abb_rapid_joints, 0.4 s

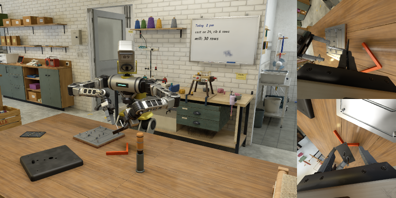R joints 84 15 -90 111 56 -60 -11, 407 122 153, 36 55 -75, -80 -23 -56, 75. L joints 73 62 -74 86 126 -92 0, 416 250 149, -29 -63 -72, 29 66 -69, 4. Torso joints 345. Base. Camera 1572 1087 666, -84 -49 -24, -50 86 0
T_ROB_R: MoveAbsJ [84.4,15.3,-90.3,111.1,55.6,-59.6,-10.5], vmax, fine, tool0;
T_ROB_R: g_MoveTo 75.1;
T_ROB_L: MoveAbsJ [73.1,61.6,-73.5,85.9,125.6,-91.8,0.2], vmax, fine, tool0;
T_ROB_L: g_MoveTo 3.9;
Set_torso [344.8];
Set_base [0.0,0.0,0.0];

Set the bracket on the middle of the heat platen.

T_ROB_R: MoveAbsJ [84.7,10.0,-91.8,103.4,58.3,-50.8,-25.4], vmax, fine, tool0;
T_ROB_R: g_MoveTo 71.9;
T_ROB_L: MoveAbsJ [72.8,60.6,-73.3,85.5,126.3,-91.7,-0.2], vmax, fine, tool0;
T_ROB_L: g_MoveTo 0.0;
Set_torso [345.8];
